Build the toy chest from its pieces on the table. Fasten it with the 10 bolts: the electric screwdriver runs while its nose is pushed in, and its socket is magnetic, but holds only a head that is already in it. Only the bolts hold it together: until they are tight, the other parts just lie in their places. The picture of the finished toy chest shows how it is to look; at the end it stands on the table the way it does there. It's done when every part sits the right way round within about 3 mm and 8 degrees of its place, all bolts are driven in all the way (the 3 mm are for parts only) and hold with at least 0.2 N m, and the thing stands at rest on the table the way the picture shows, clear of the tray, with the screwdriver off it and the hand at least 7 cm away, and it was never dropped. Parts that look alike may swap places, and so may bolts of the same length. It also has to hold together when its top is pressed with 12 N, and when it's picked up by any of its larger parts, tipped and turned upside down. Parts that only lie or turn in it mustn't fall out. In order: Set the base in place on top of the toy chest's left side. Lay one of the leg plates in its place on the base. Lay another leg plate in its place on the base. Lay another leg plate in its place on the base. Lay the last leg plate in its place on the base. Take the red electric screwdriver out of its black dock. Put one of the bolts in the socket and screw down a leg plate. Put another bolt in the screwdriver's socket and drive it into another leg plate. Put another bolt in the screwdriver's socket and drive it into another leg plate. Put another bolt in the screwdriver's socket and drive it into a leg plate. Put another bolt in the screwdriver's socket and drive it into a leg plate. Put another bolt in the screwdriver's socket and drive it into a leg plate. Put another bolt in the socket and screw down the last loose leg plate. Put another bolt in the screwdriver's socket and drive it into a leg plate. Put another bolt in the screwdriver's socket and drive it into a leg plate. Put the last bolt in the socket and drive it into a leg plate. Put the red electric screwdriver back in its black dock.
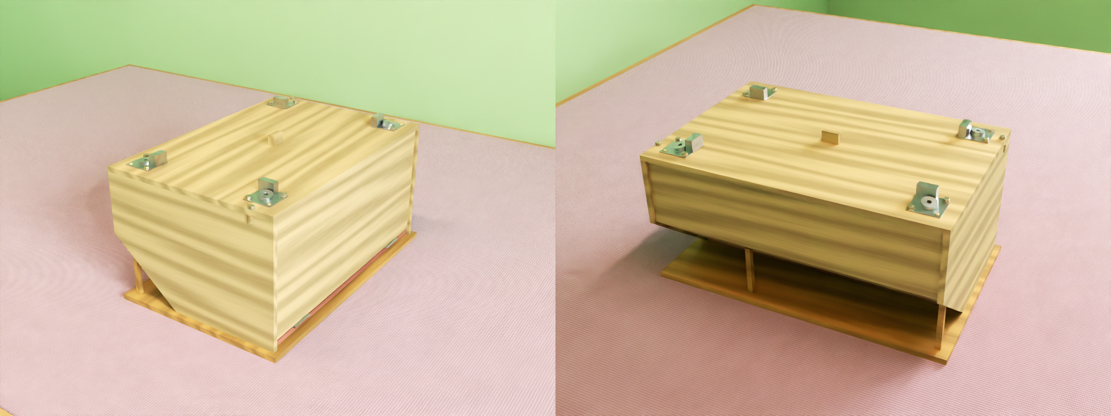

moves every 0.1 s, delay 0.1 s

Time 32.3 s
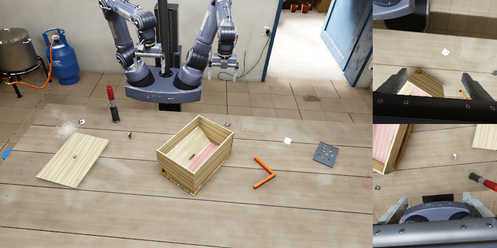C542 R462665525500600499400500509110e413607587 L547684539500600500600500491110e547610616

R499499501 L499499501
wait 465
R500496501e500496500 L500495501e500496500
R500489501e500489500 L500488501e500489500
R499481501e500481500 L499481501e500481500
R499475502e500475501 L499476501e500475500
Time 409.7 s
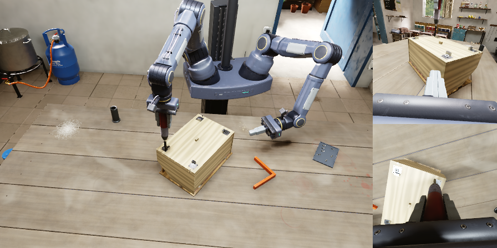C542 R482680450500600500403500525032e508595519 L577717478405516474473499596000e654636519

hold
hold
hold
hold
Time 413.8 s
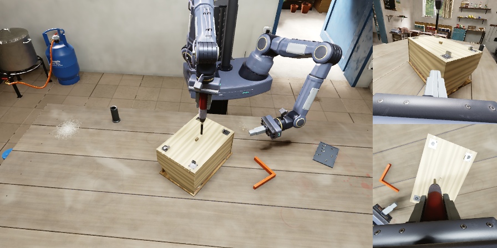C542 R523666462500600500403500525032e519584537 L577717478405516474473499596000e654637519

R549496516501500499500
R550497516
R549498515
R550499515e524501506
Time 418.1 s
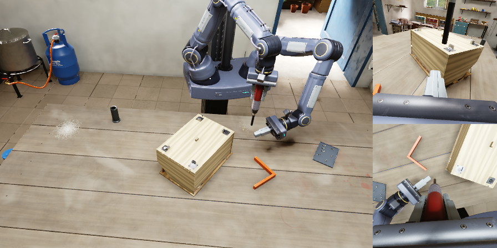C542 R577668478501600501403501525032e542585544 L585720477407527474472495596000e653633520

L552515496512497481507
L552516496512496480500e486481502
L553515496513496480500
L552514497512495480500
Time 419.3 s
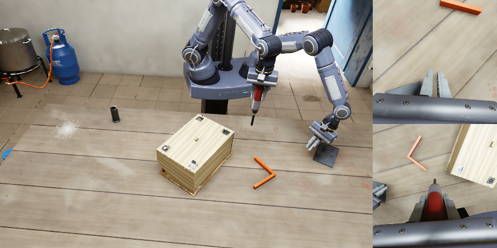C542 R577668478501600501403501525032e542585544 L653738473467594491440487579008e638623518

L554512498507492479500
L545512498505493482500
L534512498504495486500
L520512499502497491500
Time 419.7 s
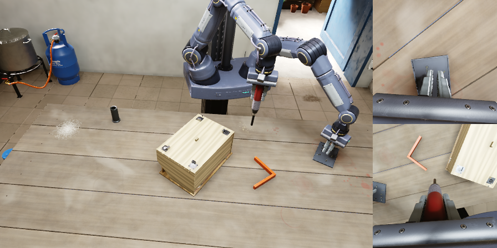C542 R577668478501600501403501525032e542585544 L674743472495600498430498571008e633631512

L508511501501499496500
L501506501
hold
hold
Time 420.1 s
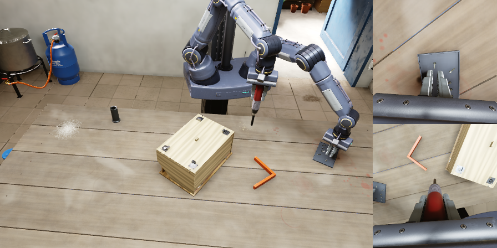C542 R577668478501600501403501525032e542585544 L678747472500600500429500570008e632636510

hold
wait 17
L499502501
L500507500
L500512500500501500500
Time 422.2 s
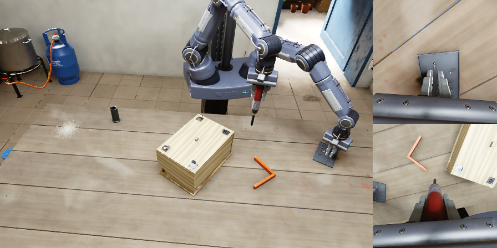C542 R577668478501600501403501525032e542585544 L678748472500600500429500570008e632637510

L501515500500502500500
L500514500
L500510501
L500505501
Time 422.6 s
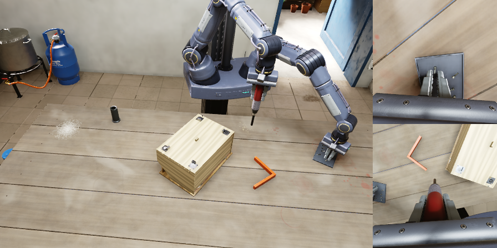C542 R577668478501600501403501525032e542585544 L678754472500600500430500571008e634641509

L500504501
L499503501
hold
hold
hold
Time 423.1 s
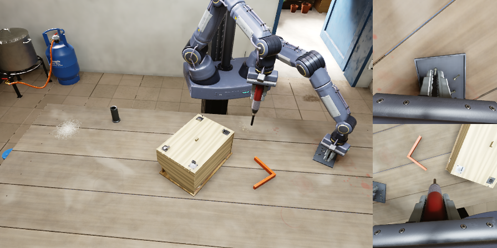C542 R577668478501600501403501525032e542585544 L678755472500600500430500571008e634643509

hold
hold
hold
L499501501500500500492
L499500501
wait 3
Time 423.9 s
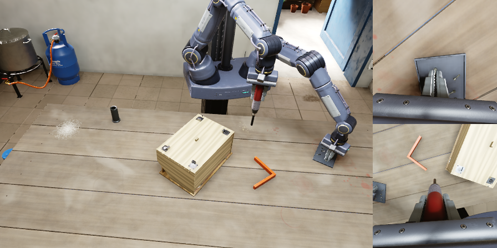C542 R577668478501600501403501525032e542585544 L678755472500600500430500571002e634643509

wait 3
L499498501
L499492501
L495484501499501501500
L487477502499502504500
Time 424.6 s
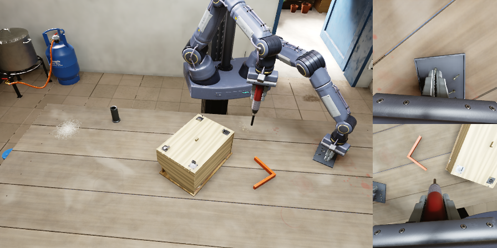C542 R577668478501600501403501525032e542585544 L678755472500600500430500571002e634642509

L474476502498503509500
L458479502495506516500e504475510
L447482504493507520500
L443484504493508521500
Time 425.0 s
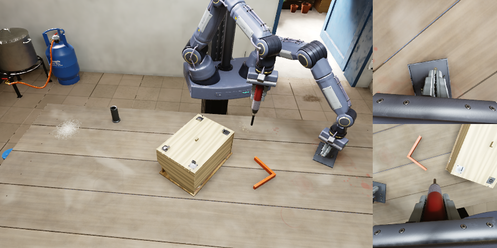C542 R577668478501600501403501525032e542585544 L668746472487599496434494575002e634632512

R499498501499500500500 L441483504492508522500
L441484505491507522500
L443483505490507521500
L443483505490507521500
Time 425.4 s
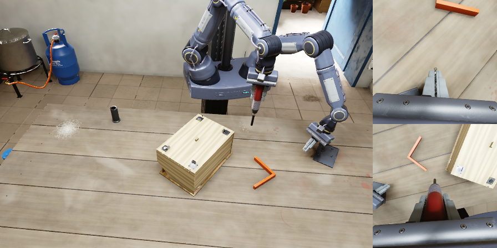C542 R577668478501600500403501525032e542585544 L644739474457590488446485583002e640624518

L443482505490507521500
L443482505489506521500
L443482505488505521500e514507503
L442481505488505521500
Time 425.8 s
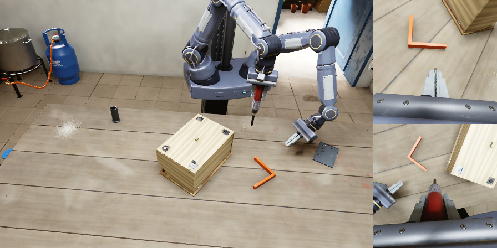C542 R577668478501600500403501525032e541585544 L620732475432571481459485590002e647622522

L444481504488505521500
L445481505488504521500
L447480505487503520500
L449481505487502519500
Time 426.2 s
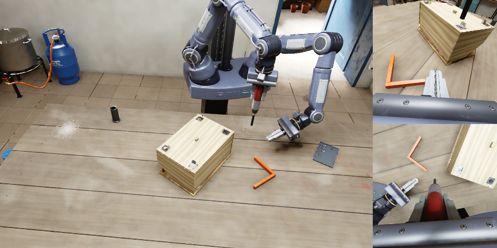C542 R577668478501600500403501525032e541585544 L597725476413544476469490595002e652627522

L457483505489502516500
L469488504493501511500
L482493502496500507500
L492497502498500503500
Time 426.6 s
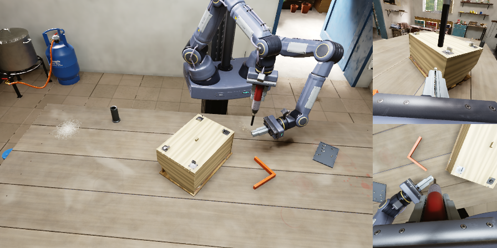C542 R577668478501600500403501525032e542585544 L579718478405519474473499596002e655636520

hold
hold
hold
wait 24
R499501501
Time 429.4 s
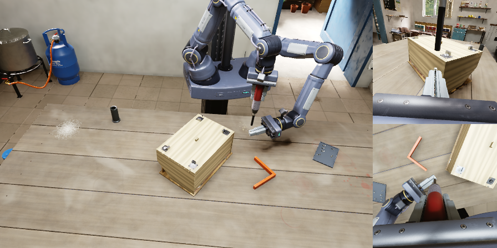C542 R577668478501600500403501525032e542585544 L577717478405516474473500596002e655637520

R499505501
R499510502
R500514502
R500513502
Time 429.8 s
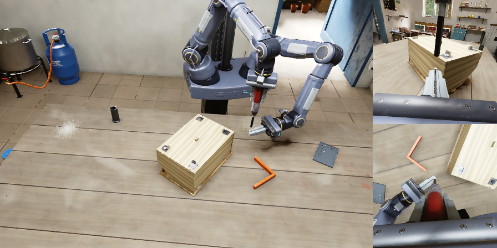C542 R577671478501600500403501525032e542586544 L577717478405516474473500596002e655637520

R499510501
R499506501
R499504501
hold
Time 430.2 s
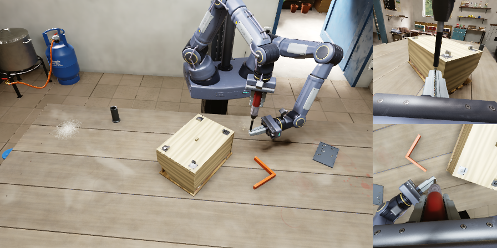C542 R577676478501600500403501525032e543587543 L577717478405516474473500596002e655637520

hold
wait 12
R499499501
R499500501
R499502502
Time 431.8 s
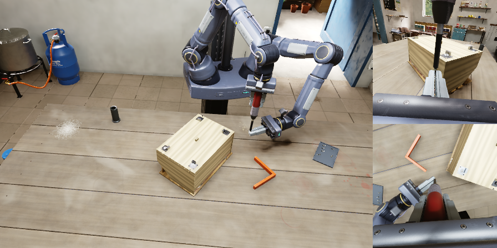C542 R577676478501600500403501525032e543587543 L577717478405516474473500596002e655637520

R499503502
R499503501
R499504501
R499505501 L499497500
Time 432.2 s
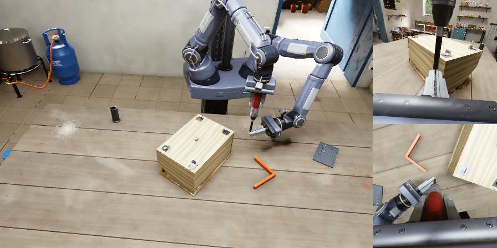C542 R577678479501600500403501525032e544587542 L577718478405517474473500596002e655637520

R499506501
R499505502
R499504502
hold
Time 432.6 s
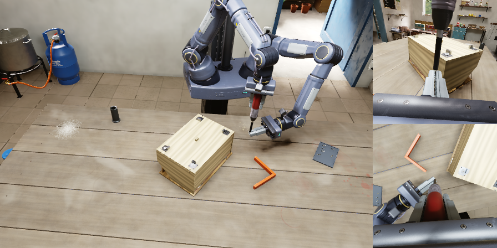C542 R577679478501600500403501525032e544587542 L577718478405517474473500596002e655637519

L499497501
R499501501
R499500501
R499499502
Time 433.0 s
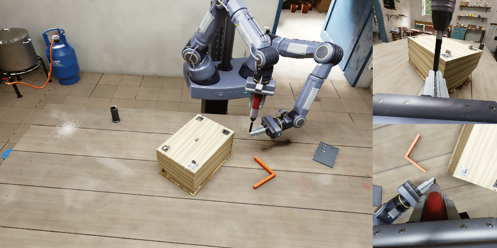C542 R577679478501600500403501525032e544587542 L577718478405517474473500596002e655637519

R499498502
hold
hold
R499500501
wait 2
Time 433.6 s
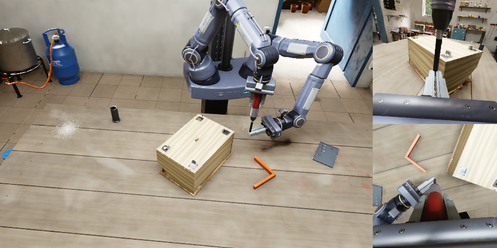C542 R577678478501600500403501525032e544587542 L577717478405516474473500596002e655637520

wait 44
L499499501500500500514
L499499501500500500512
hold
hold
hold
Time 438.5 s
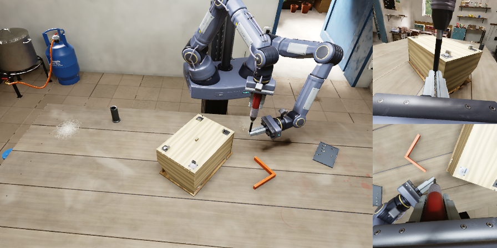C542 R577678479501600500403500525032e544587542 L577718478405517474473500596009e655637520

hold
R499497501 L500500502
R499493501 L505500503
R497488501 L511501504
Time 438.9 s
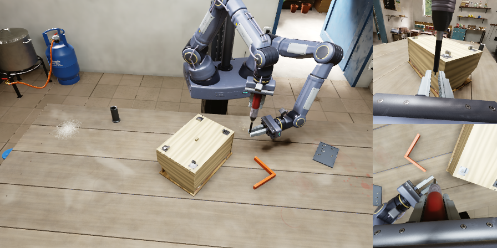C542 R577678479501600500403501525032e544587542 L577717478405516474473500596014e655637520

R487484499 L519502506
R474482496e487494503 L525502508e508499505
R461483493 L525503506501500498500
R454486491 L520504503503500495500
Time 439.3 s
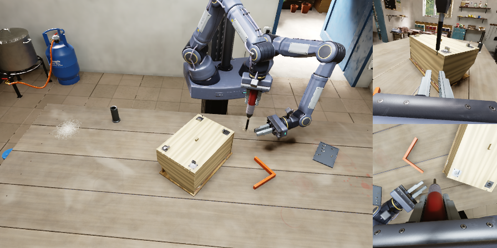C542 R570672477501600500403501525032e540585543 L586718481405516474473499596014e658637522

R450488490 L525508500506499491500
R451488491 L535510499508499486503
R451488491 L545513499510498482500
R452490492 L549514499511498481500
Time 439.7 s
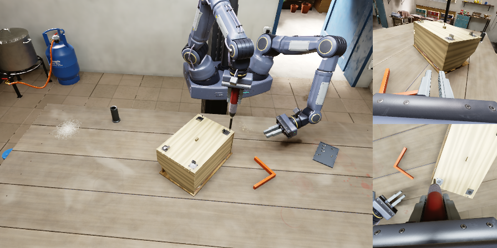C542 R550668473501600500403501525032e529582543 L599722480409533475472495596014e658631524

R450492491 L553515499511497480500
R450494491 L553515499511497480495
R450496491 L554515499511496480500
R451499491 L553514498510496480494e484493495
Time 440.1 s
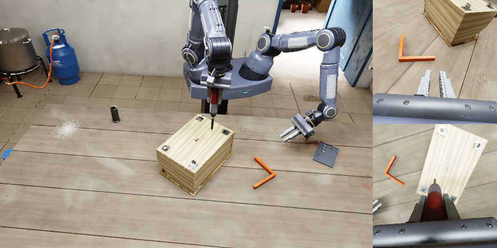C542 R529665469501600501403501525032e520582542 L621729480424561479465488593017e655623526

R449502491 L555514499510496479504
R450504491e492505486 L554513499510495479500
R452506491 L554513499509495479500
R452507491500501501500 L555513499509495479500
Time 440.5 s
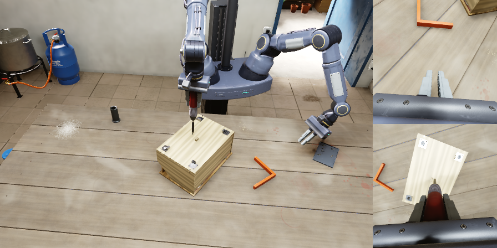C542 R508667464501600501403501525032e514583539 L644734479446583485455486588011e649621524

R451508492 L555513500508494479500
R452508491 L555512501508494479503
R459508493 L555512502507494479500
R467507495 L555512501507494479496
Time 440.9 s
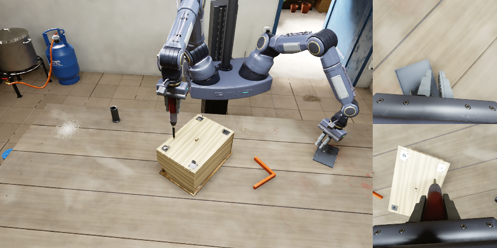C542 R488671460500600501403500526032e509586532 L668740479474596493444491582014e644624519

R480507497 L547512501506494482500
R491508499 L536511500504496485500
R498508500 L521511500502498491506
R500507501 L509511500501499496500
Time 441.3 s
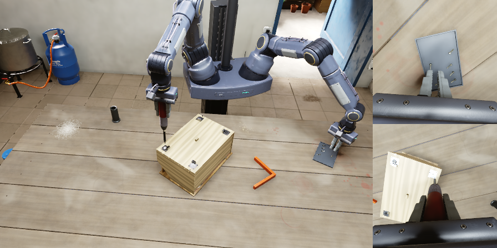C542 R481675458500600501403500526032e506589527 L686745479498600500437499578009e641632514

R500503501 L503508501
R500500502
hold
hold
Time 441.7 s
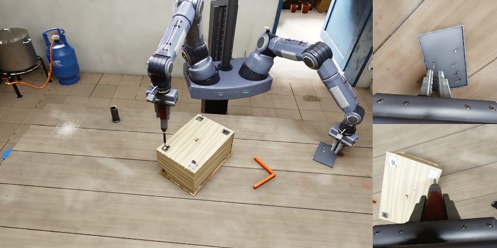C542 R481677458500600501403500526032e506589526 L687747479500600500437500577009e641635513

hold
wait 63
R500499501 L500503501500499500500
R500500500 L500508501500498500500
R500501500 L500513500500498500500
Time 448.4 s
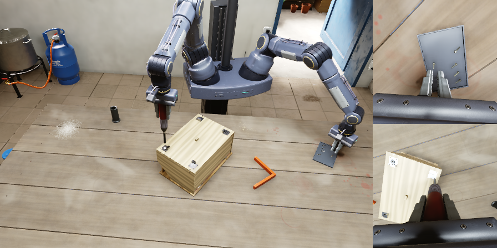C542 R481677458500600501403500526032e506589526 L687748479500600500436500577009e641636513

R500501501 L501515499499498500500
R500501501 L501513500499498500500
R500500501 L501507501
R500500500 L500505501
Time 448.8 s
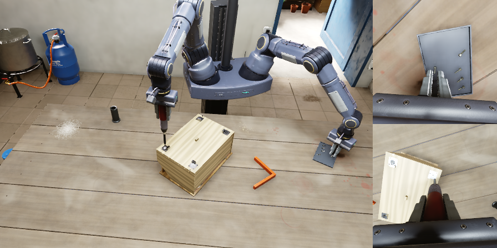C542 R481678458500600501403500526032e506590526 L688754479500600500434500575009e642640512

R500499500 L500504501
L499503501
R502498501
hold
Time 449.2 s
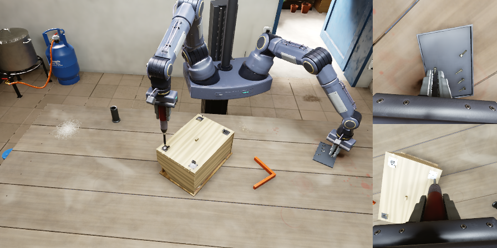C542 R481678458500600501403500526032e507590525 L688755479500600499434501575009e642641512

R501498503
R499499503
R498499502
R498498501
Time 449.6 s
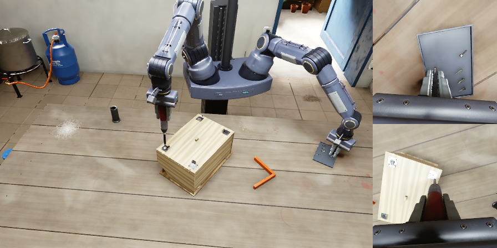C542 R481678458500600500403500526032e507590526 L688755479501600499434501575009e642641512

R499498500
R500498499
R501498499
R501498500
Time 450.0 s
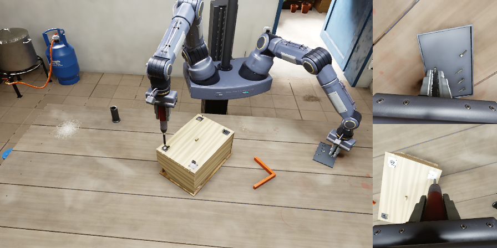C542 R480678458500600501403500526032e506590525 L688755479501600499434501575009e642641512

R501499502
hold
hold
hold
